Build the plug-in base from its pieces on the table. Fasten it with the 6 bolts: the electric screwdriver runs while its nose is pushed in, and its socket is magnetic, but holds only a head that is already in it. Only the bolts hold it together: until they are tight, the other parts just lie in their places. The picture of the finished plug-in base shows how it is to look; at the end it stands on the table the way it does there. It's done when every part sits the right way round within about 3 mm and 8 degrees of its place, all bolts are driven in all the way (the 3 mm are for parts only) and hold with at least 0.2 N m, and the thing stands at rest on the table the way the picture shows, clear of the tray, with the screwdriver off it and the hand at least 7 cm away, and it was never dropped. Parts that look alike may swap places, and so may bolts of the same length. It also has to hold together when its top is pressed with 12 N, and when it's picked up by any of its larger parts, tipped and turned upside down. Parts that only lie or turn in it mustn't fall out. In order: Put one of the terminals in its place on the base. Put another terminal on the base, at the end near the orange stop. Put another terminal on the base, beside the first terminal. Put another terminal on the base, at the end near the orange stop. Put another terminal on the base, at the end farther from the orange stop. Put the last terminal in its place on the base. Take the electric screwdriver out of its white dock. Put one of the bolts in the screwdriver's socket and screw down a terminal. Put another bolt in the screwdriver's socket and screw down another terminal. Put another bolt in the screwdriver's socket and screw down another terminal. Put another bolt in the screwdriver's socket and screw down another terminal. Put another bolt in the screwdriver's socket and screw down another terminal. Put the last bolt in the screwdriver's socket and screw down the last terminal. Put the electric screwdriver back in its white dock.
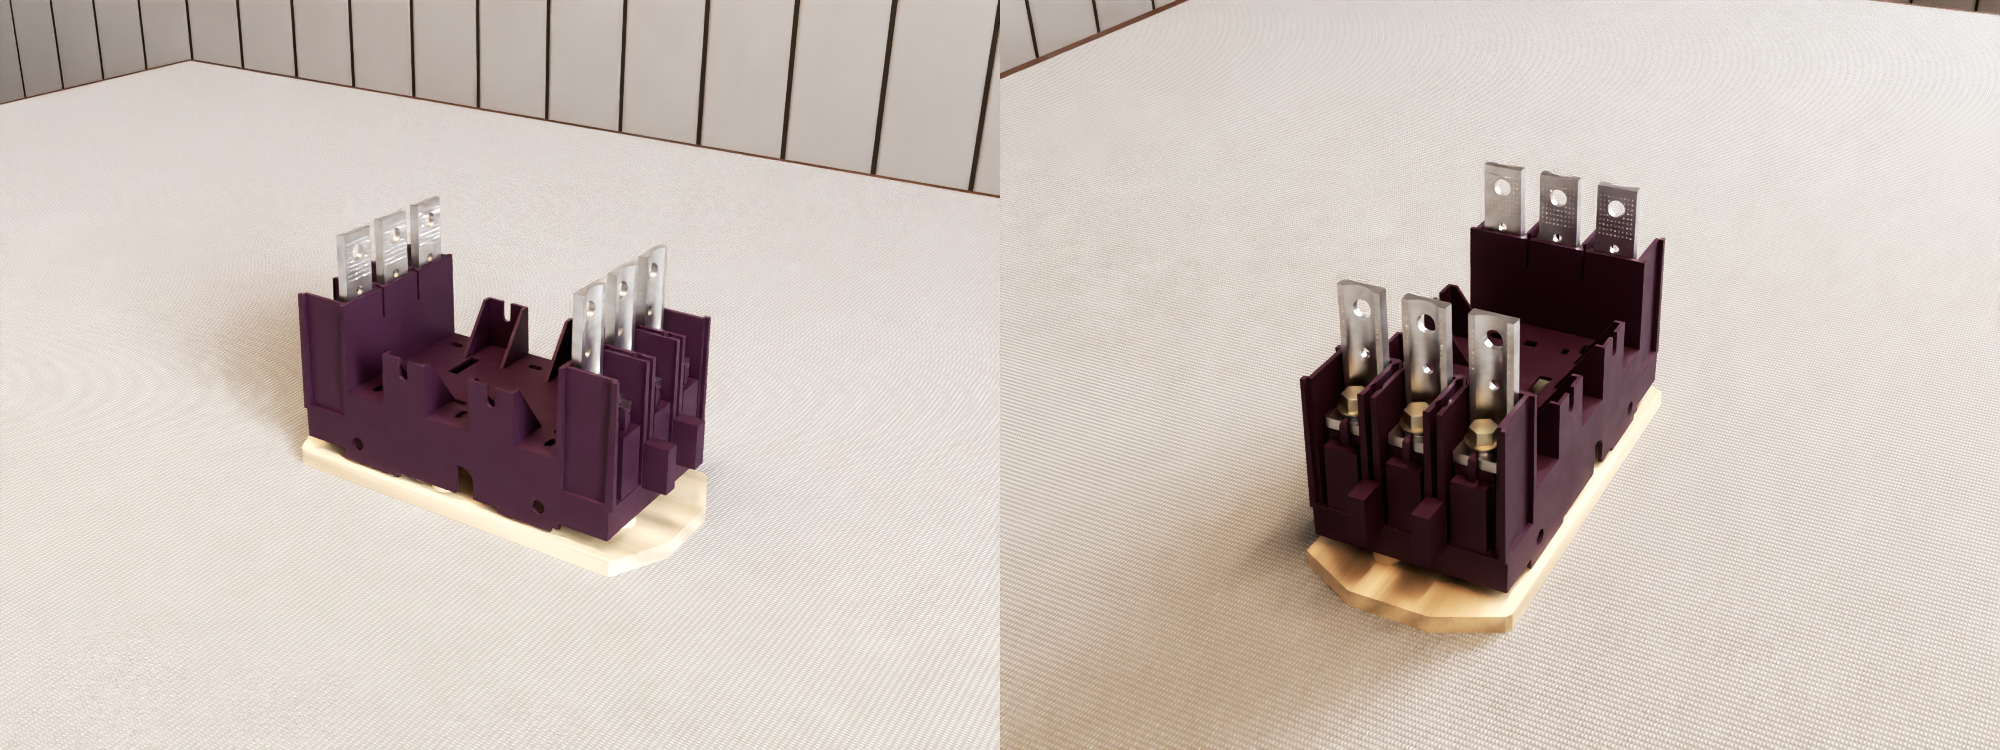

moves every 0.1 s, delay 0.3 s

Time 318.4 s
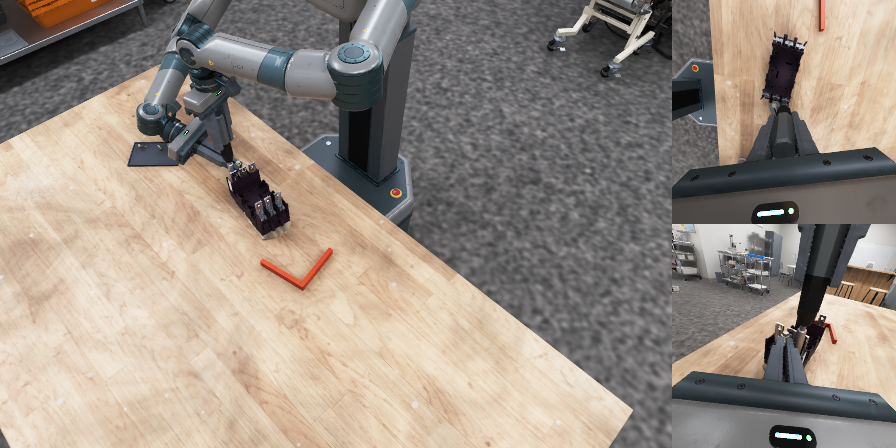C554 R441747475587529461459500409005e398718585 L436720471500600499449499414029e514646441

hold
hold
hold
hold
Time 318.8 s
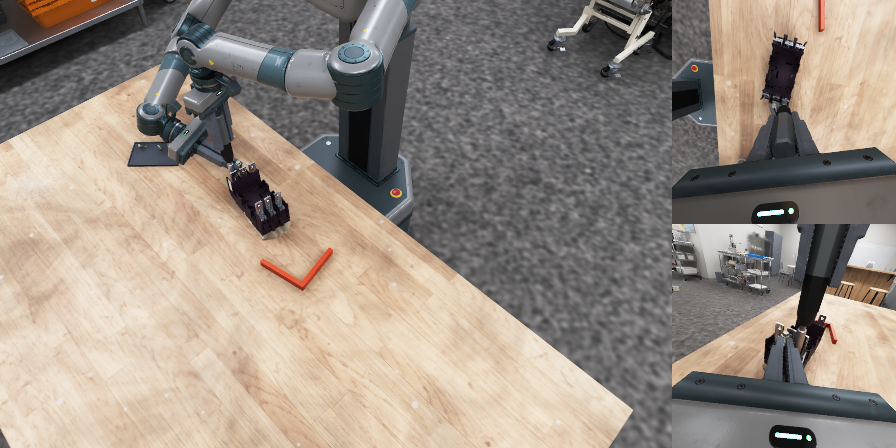C554 R441747475587529461459500409005e398718585 L436720471500600499449499414029e514646441

hold
hold
hold
hold
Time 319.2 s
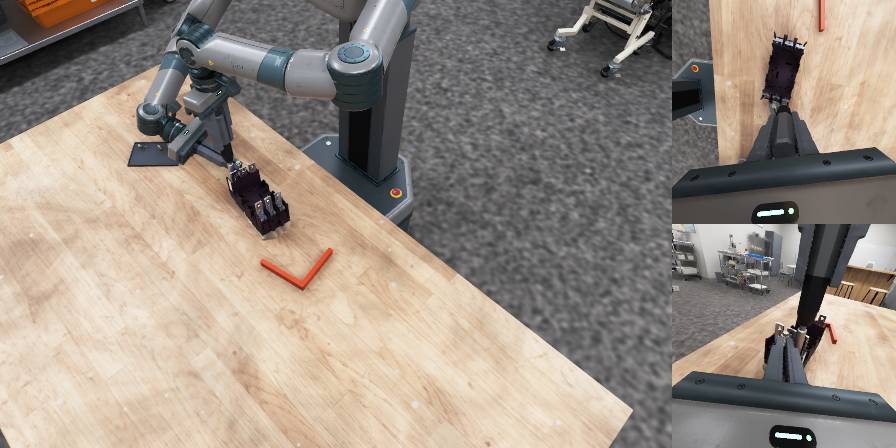C554 R441747475587529461459500409005e398718585 L436720471500600499449499414029e514646441

hold
hold
hold
hold
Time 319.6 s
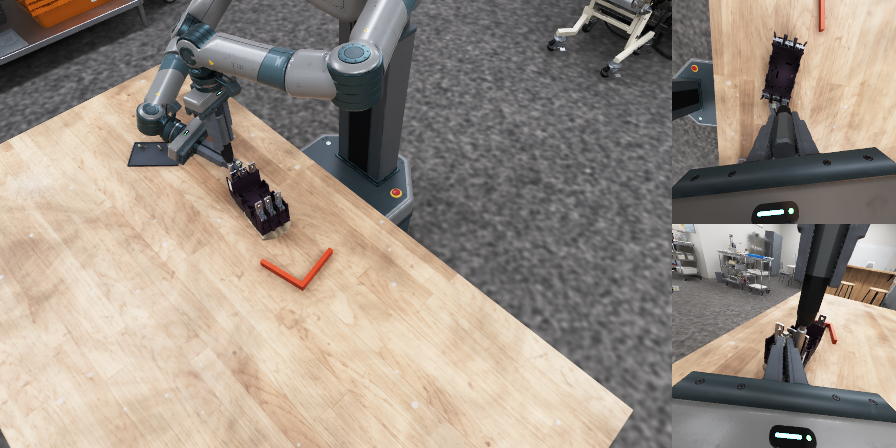C554 R441747475587529461459500409005e398718585 L436720471500600499449499414029e514646441

hold
hold
hold
hold
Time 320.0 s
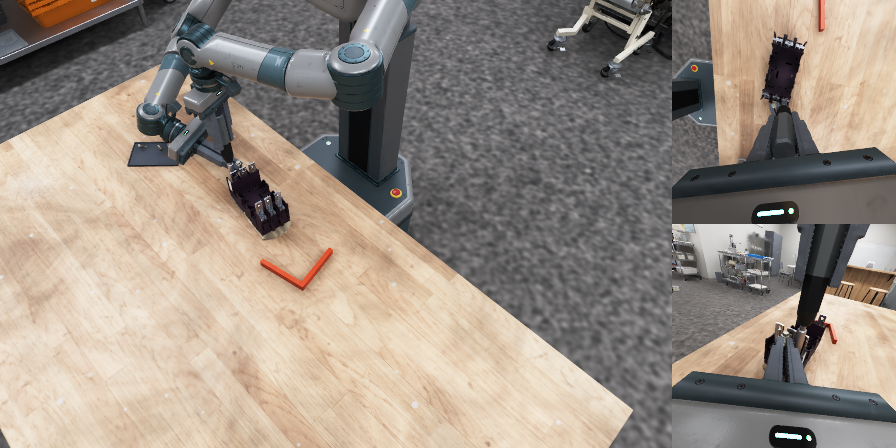C554 R441747475587529461459500409005e398718585 L436720471500600499448499414029e514646441

hold
hold
hold
L501503503
